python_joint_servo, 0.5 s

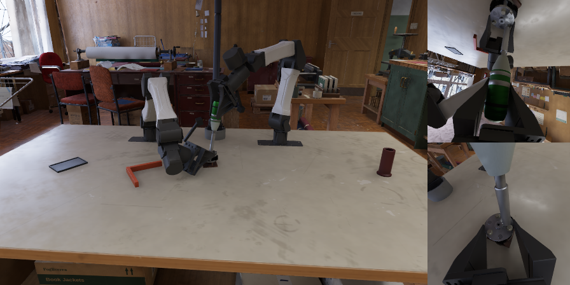R joints 25 49 80 77 37 59, 323 -2 52, -57 62 -54, 73 68 0, 56. L joints 45 -14 115 25 88 0, 322 25 196, 54 -61 -58, 74 68 -2, 36. Camera 1361 104 476, -94 -8 -35, -8 100 0
right.servo_j([0.436, 0.849, 1.396, 1.343, 0.639, 1.033])
right.gripper.move(0.056)
left.servo_j([0.791, -0.250, 2.009, 0.432, 1.532, -0.006])
left.gripper.move(0.036)

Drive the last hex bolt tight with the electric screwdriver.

right.gripper.move(0.046)
left.servo_j([0.783, -0.246, 2.022, 0.409, 1.524, -0.010])
left.gripper.move(0.026)
